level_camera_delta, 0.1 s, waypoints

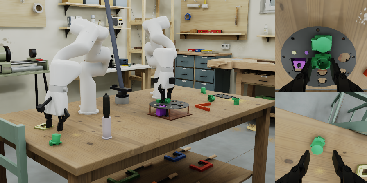R -365 409 1404, -11 99 -6, -87 -6 49, 58. L 173 389 1955, -1 100 0, 72 0 70, 46. Camera 498, 0 18 98, 100 0 0

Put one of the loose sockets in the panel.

R500500501500500499500 L501505500500500500491
